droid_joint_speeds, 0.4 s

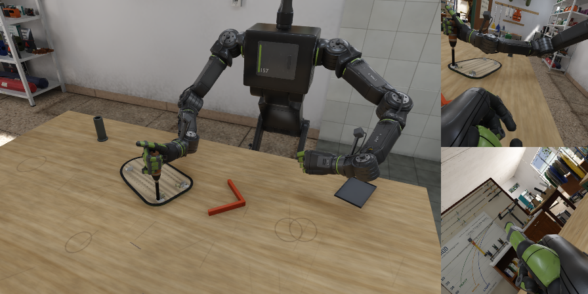R joints 44 21 -47 66 121 40 2, 743 -196 203, 90 44 2, 43 -88 18, 0, tips 65 96 80, 22 32 65, 6 29 60, -11 26 58, -29 44 73. L joints 63 48 -78 66 -36 90 132, 409 203 125, -72 -37 -59, -34 93 -17, 3, tips 17 -34 107, 18 -60 108, 6 -43 74, -10 -40 66, -22 -39 59. Torso joints 393. Base. Camera 1330 255 728, -78 -32 -54, -38 93 0

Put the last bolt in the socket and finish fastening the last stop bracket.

[-0.02, -0.03, -0.01, -0.13, -0.24, -0.02, 0.27, 1.00, 0.000, 0.000, 0.000, 0.000, 0.000, 0.000, 0.000, 0.000, 0.000, 0.000, 0.000, 0.000, 0.000, 0.000, 0.000, 0.00, -0.01, 0.00, -0.02, 0.00, 0.01, 0.00, 0.97, 0.000, 0.000, 0.000, 0.000, 0.000, 0.000, 0.000, 0.000, 0.000, 0.000, 0.000, 0.000, 0.000, 0.000, 0.000, 0.000, 0.000, 0.000, 0.000]
